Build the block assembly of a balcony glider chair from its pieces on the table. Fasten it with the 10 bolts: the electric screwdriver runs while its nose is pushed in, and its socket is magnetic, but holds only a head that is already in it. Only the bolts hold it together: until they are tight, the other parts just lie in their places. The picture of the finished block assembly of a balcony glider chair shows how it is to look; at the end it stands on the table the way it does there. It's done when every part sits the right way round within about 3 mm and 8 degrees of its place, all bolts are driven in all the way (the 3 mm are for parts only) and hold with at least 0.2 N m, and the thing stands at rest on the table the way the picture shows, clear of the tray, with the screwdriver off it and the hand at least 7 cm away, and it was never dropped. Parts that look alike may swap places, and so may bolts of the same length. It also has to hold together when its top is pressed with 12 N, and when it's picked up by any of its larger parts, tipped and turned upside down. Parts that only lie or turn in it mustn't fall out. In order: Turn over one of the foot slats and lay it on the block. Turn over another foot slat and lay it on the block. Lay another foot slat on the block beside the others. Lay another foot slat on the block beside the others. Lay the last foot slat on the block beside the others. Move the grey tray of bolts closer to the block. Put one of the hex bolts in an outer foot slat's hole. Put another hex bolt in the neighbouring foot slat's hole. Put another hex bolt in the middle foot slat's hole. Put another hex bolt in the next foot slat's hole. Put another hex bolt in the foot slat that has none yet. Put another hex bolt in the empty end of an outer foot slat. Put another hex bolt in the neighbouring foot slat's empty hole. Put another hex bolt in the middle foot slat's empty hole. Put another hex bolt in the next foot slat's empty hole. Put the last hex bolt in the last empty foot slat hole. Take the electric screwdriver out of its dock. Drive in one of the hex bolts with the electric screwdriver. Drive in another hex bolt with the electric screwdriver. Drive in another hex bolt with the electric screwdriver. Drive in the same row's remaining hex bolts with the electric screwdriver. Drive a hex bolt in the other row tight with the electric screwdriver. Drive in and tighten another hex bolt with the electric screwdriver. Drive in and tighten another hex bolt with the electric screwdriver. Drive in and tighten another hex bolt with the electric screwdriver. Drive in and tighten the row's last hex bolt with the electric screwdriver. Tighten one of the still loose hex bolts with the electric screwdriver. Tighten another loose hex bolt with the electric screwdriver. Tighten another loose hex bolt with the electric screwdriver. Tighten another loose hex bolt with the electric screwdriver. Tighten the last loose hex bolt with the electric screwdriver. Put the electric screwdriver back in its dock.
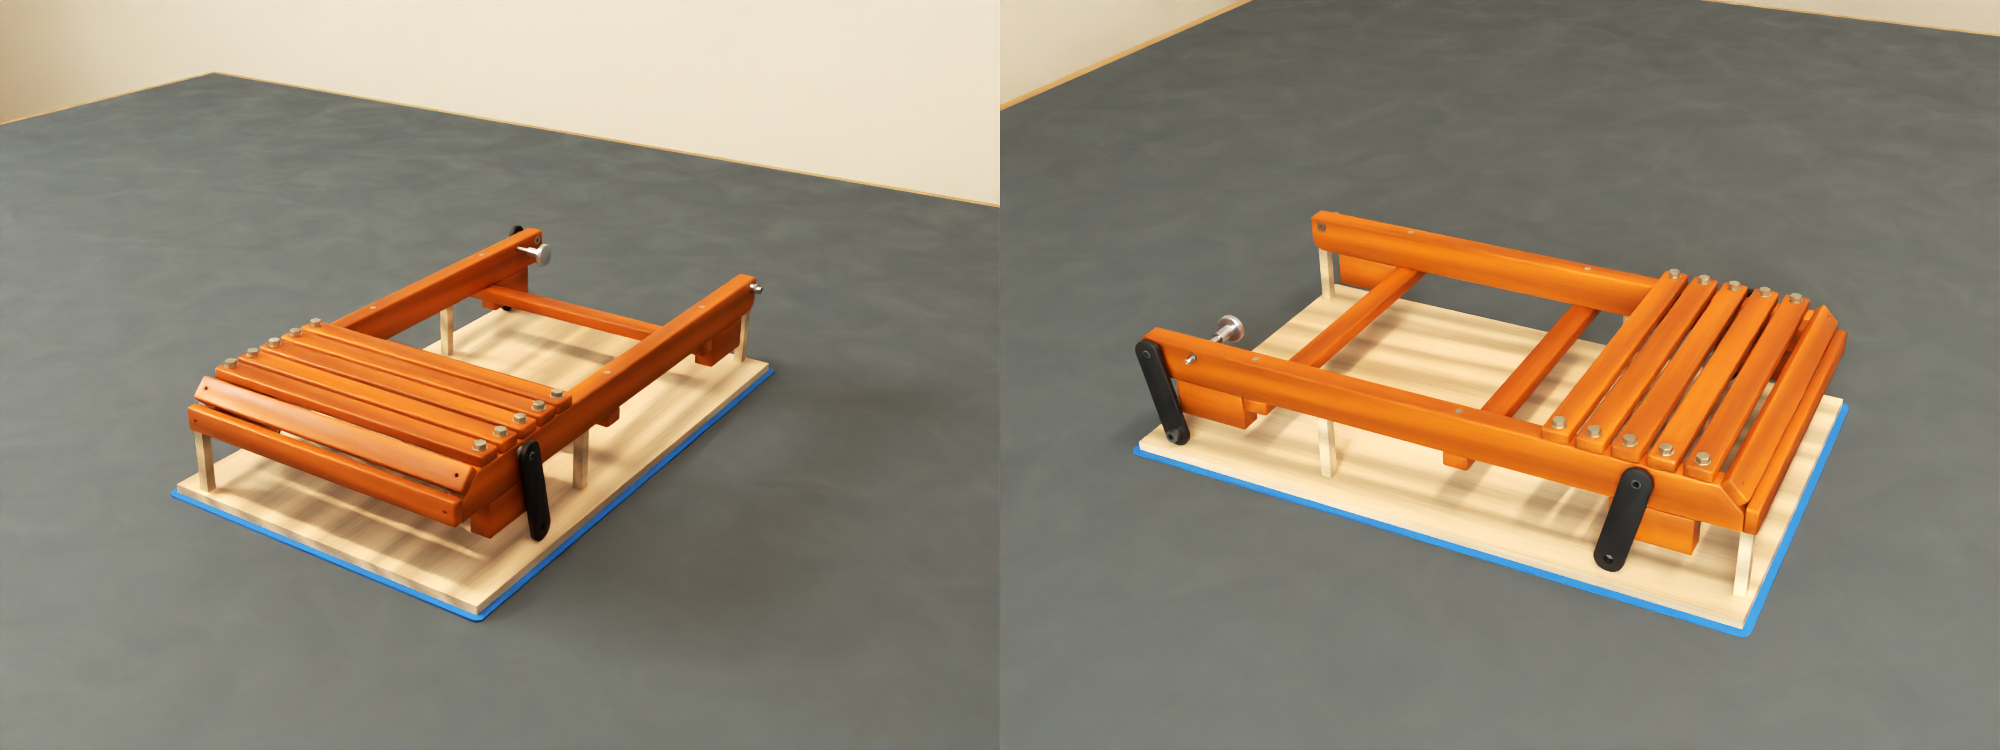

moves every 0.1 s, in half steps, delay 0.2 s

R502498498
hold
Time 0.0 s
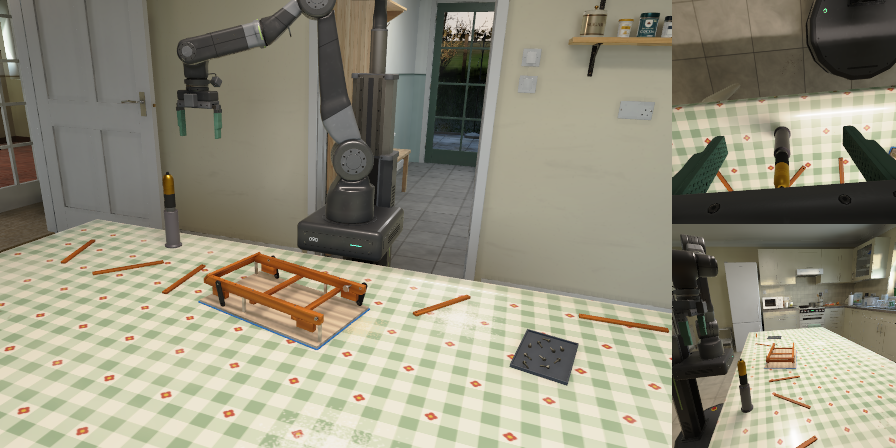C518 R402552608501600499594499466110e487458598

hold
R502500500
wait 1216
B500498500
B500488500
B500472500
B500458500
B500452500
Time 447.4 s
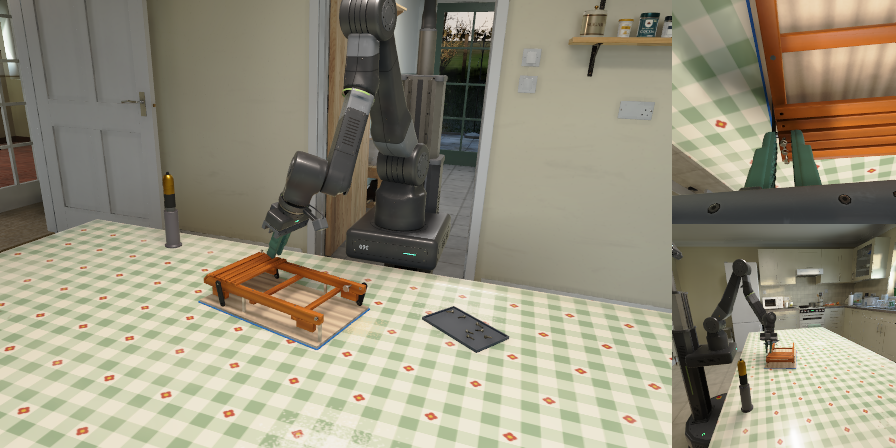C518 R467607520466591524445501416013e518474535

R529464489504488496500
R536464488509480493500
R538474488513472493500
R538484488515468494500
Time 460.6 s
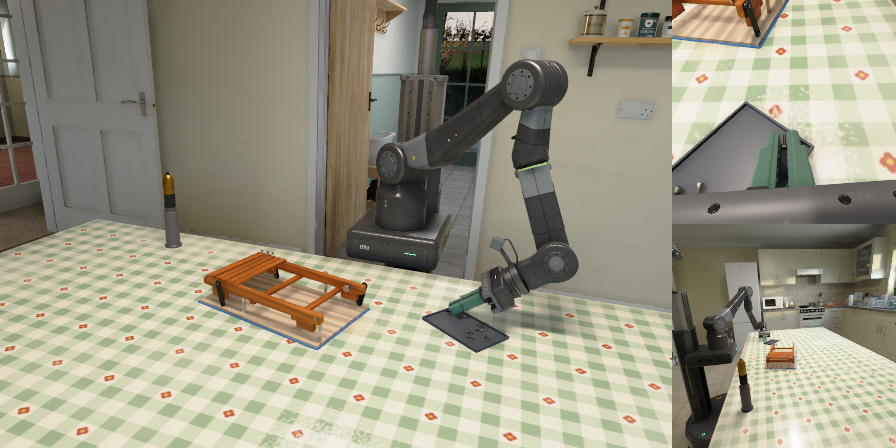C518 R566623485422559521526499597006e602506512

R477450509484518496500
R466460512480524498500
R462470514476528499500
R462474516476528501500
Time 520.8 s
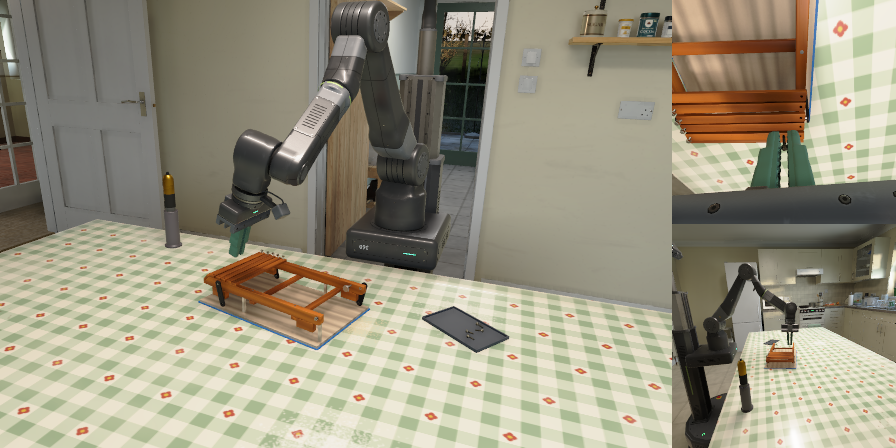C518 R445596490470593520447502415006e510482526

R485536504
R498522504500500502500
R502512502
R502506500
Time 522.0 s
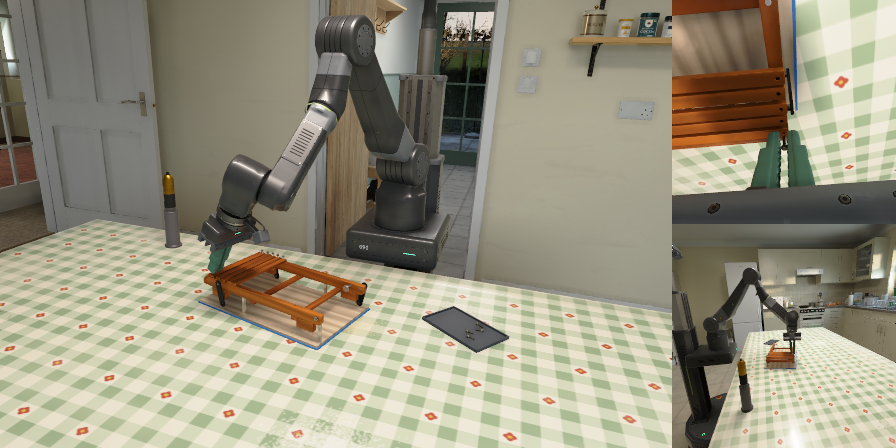C518 R438606492464591521446498416006e506487523

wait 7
R502500502
R502504502
R502506502
R500504502
hold
R500498500
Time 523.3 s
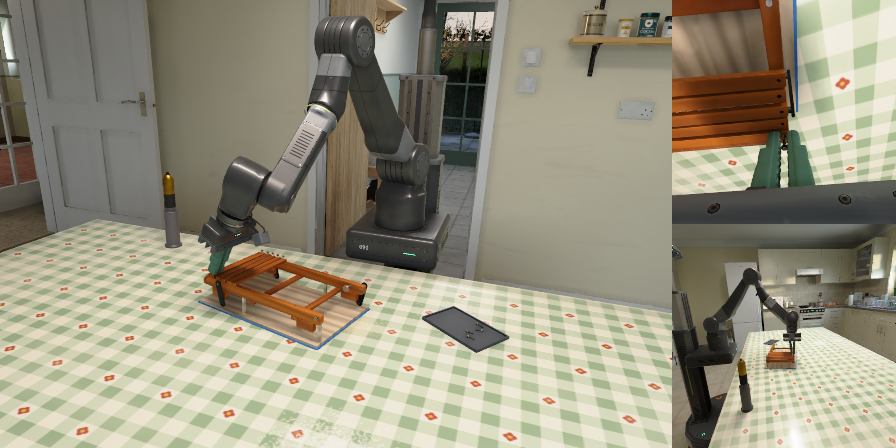C518 R438607492464591521446498416006e506488523

R500498500
R500500502
R502502502
R504502500
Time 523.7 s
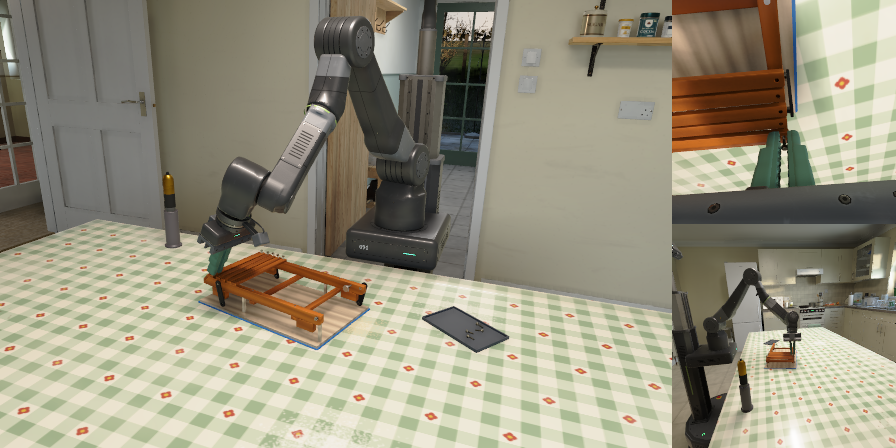C518 R438607492464591521446498416006e505488523

R506500501
R504500500
hold
hold
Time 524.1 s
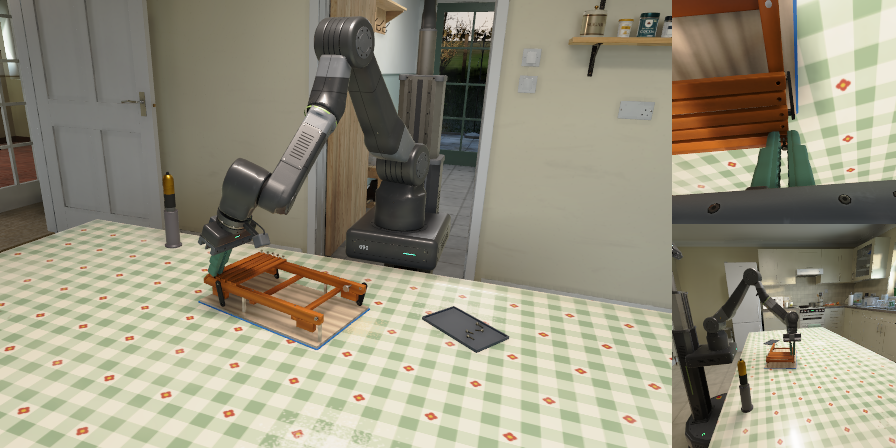C518 R438607492464591521446498416006e505488522

hold
hold
hold
hold
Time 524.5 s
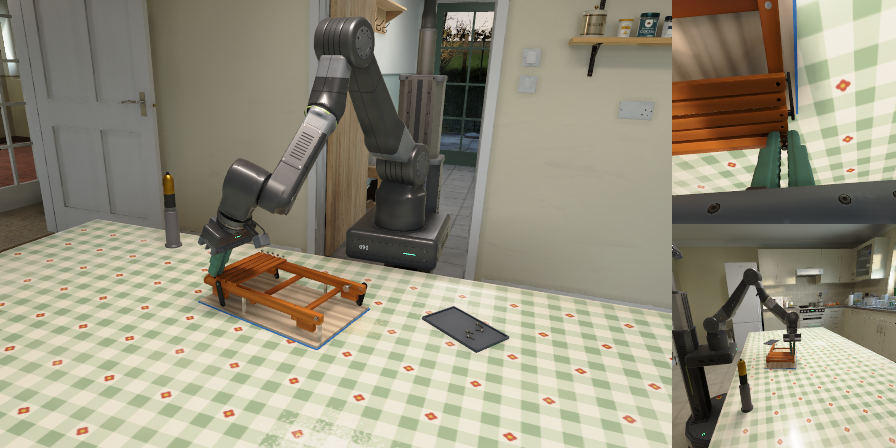C518 R438608492464591521446498416006e505488522

hold
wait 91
R502498502500500500514
R502498502500500500507
hold
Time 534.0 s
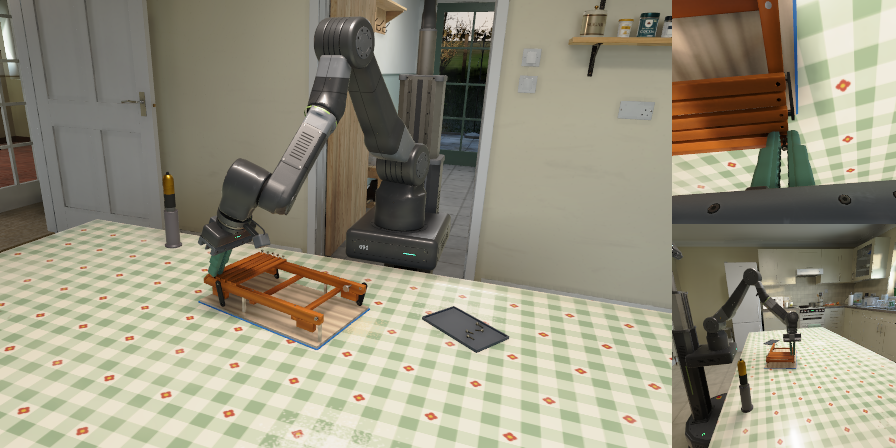C518 R438608492464591521446498416006e505488522

hold
hold
hold
hold
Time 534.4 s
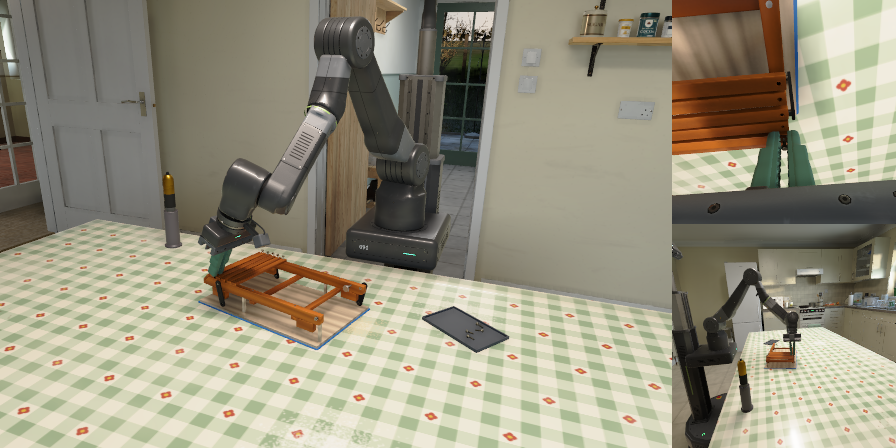C518 R438608492464591521446498416006e505488522

hold
R502498500
R506488499
R513476495
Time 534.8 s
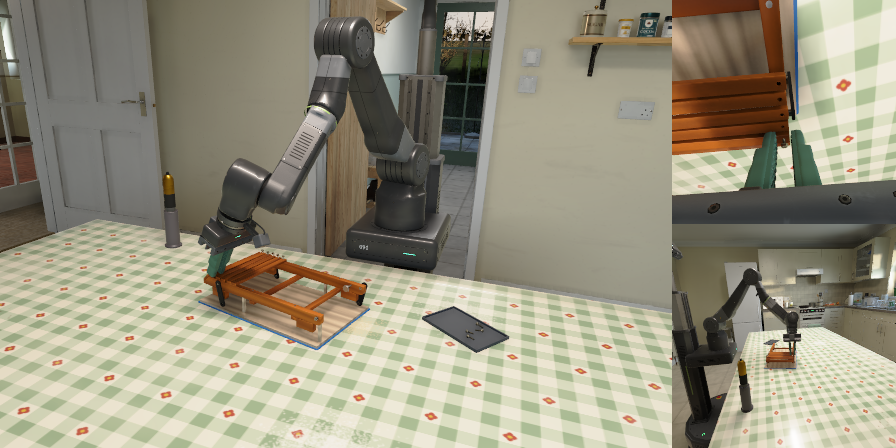C518 R438608492464591521446498416013e505488522

R529464491499500494500
R548456487497500488500
R570460484496498479500
R588468484497496470500
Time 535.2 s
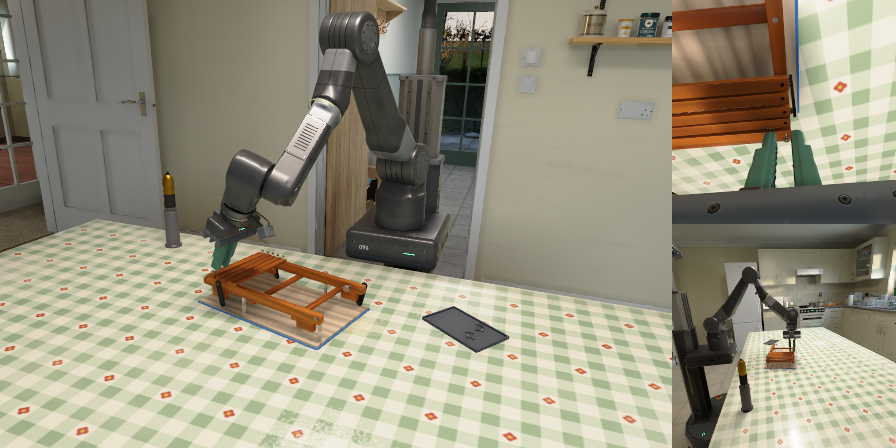C518 R444601490468593520446500416013e510484525

R599478483496494463500
R603486481494494463500
R603492483492496463500
R604496486492496463497
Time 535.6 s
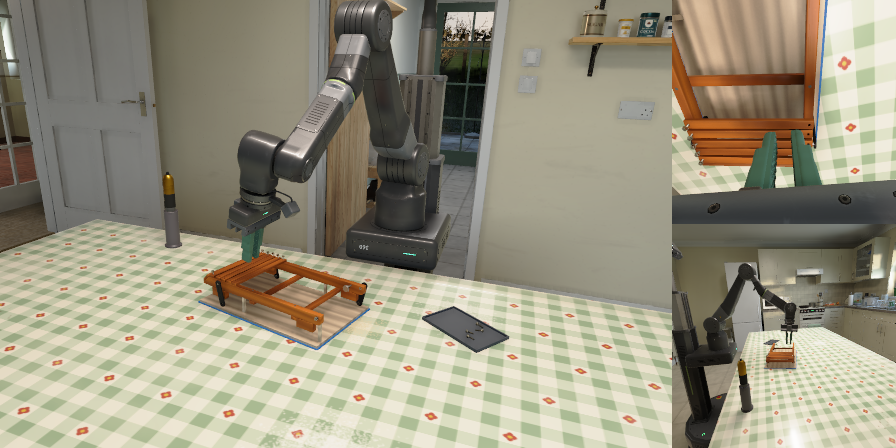C518 R464596486490598516451509414013e517479528

R602502485490496465500
R601506483490496465507
R601508481490498465500
R601510481488498466500
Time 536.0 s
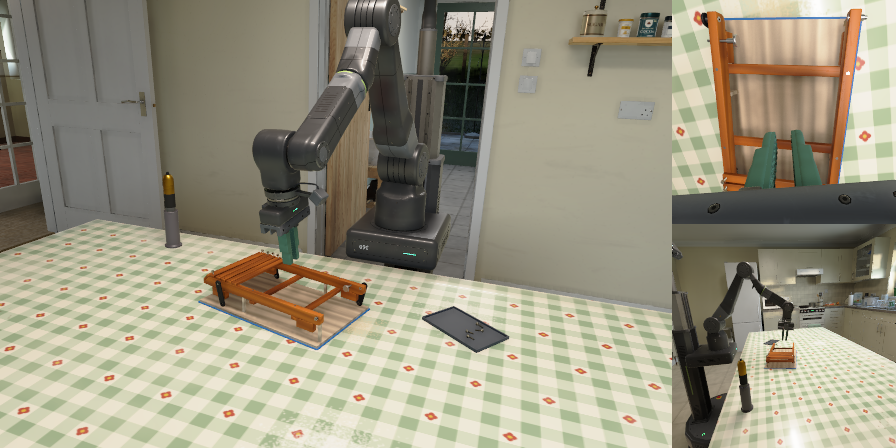C518 R485596482515598509457515411010e521476529

R603510483486498468500
R604512486484500468500
R603512483484500468500
R603510481483500470500
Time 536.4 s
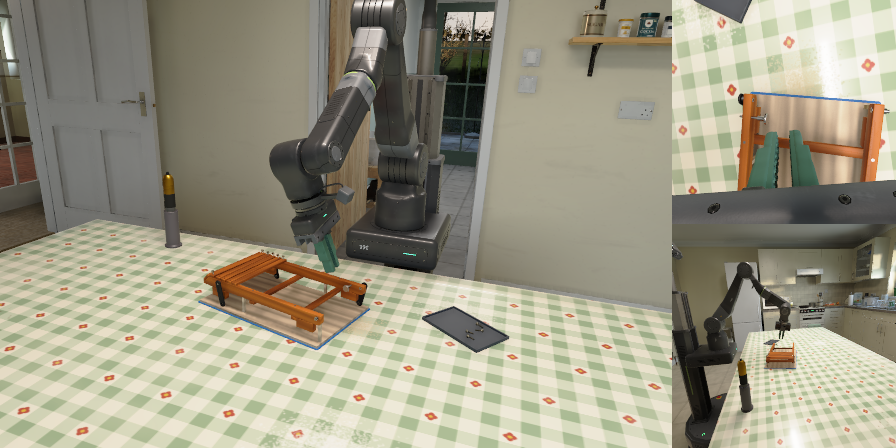C518 R505598478535594501461516409010e523476528

R601510481483502472500
R600510485483504474500
R600512485481504474500
R600514485481506476500
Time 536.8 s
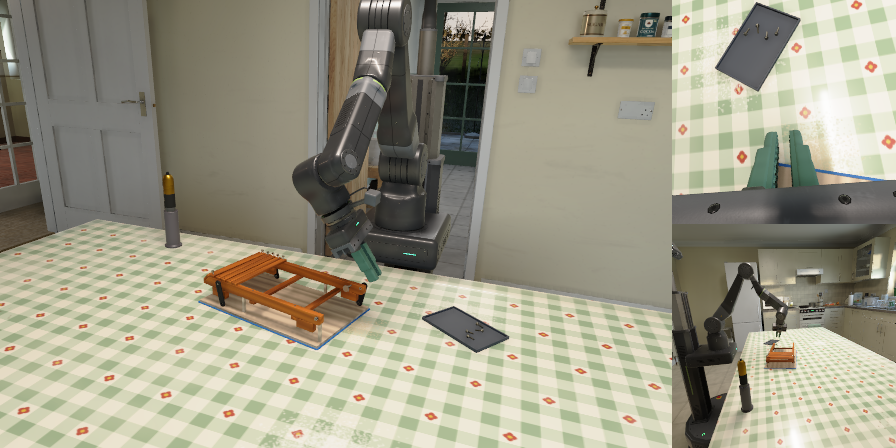C518 R529601474555583489463512408010e527477526

R598520485480508478500
R598528487480508478500
R596536487482508480500
R590544486484508482500
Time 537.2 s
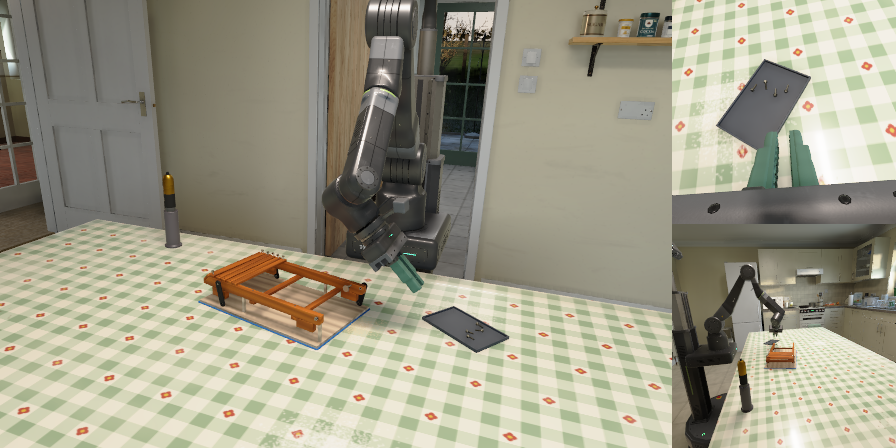C518 R550606470567570475460505408010e530480520

R576548487485508486500
R560552487491506491500
R539544490494504495500
R521532494
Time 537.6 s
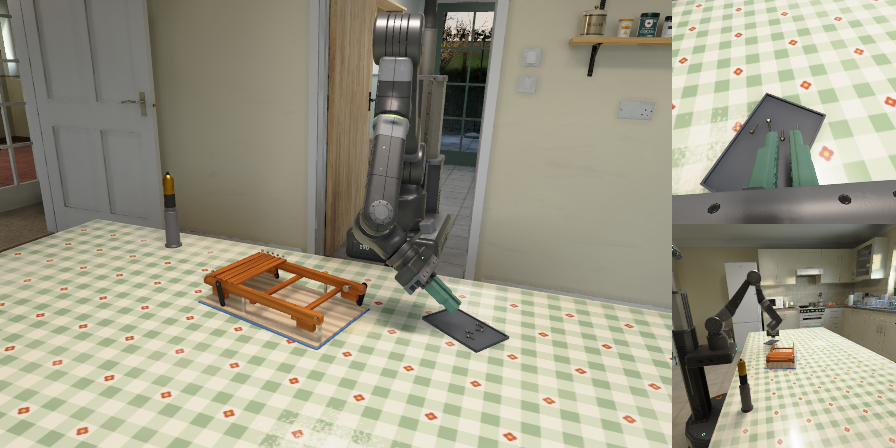C518 R567616466572560465456500410010e533489510

R508516499
hold
hold
R500500504
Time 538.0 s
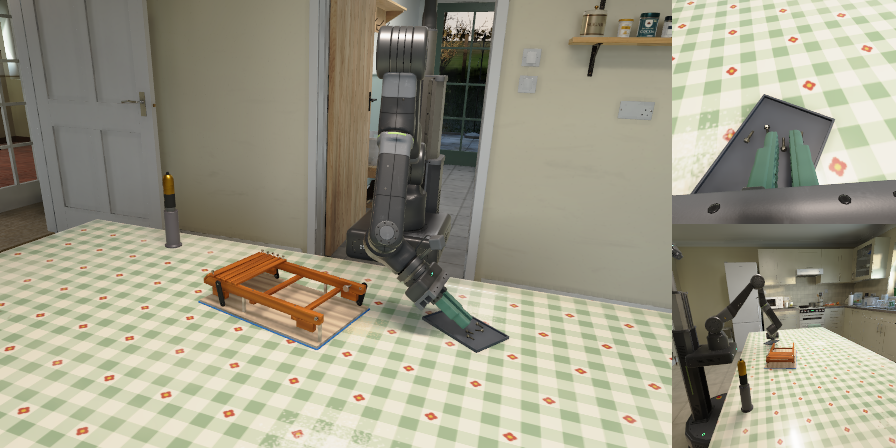C518 R570620465572559463455499411010e534493506

hold
R500500502
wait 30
R498502504
R491506507
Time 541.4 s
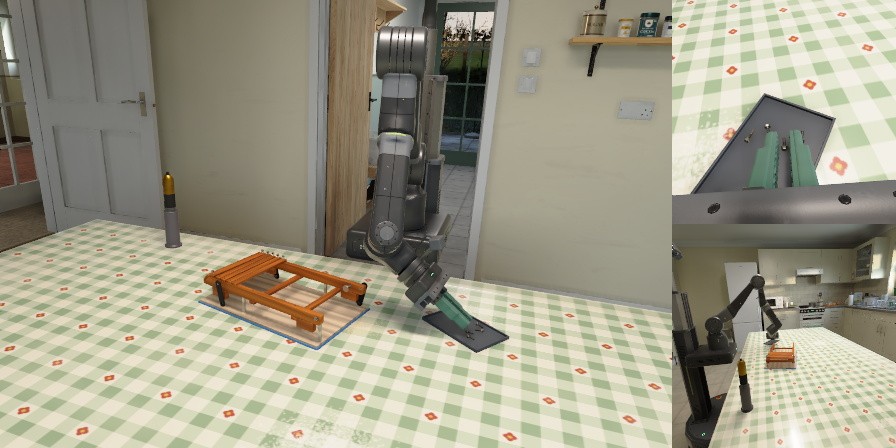C518 R570620465572559464455499411010e534493506

R491510507
R498512504500502500500
R504510500
R510504497
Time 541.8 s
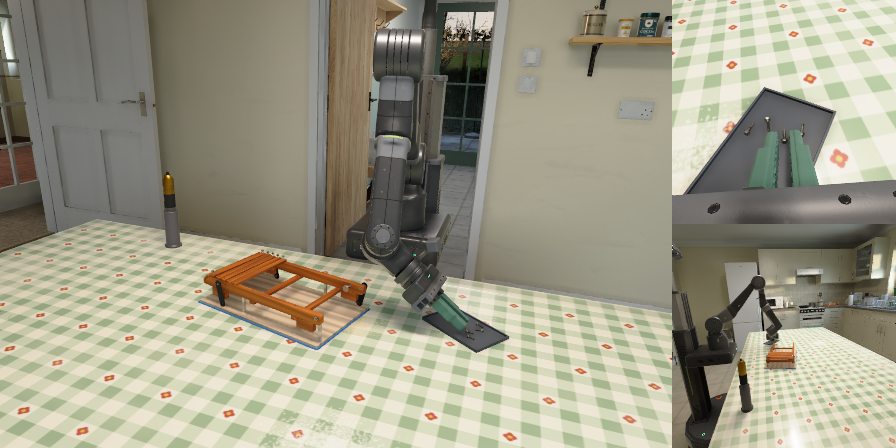C518 R569622466572559463455499411010e532494505

R511502495
R511504495
hold
R504502500
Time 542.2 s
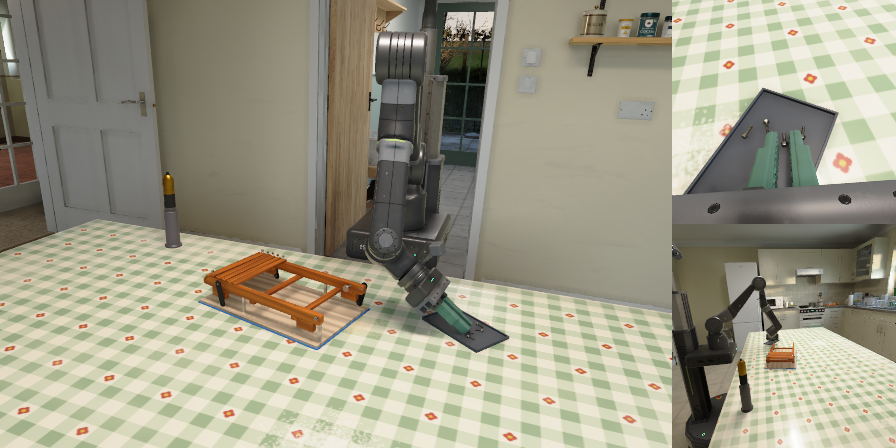C518 R571624465572559463454499411010e533496503

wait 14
R502502502500500500490
hold
hold
hold
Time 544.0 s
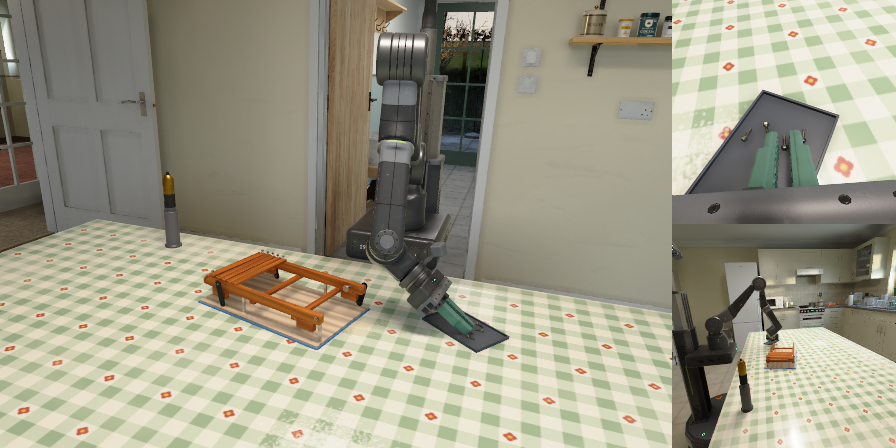C518 R571624465572559463454499411010e534496503

hold
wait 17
R500492502
R500478502
R488458503504498502500
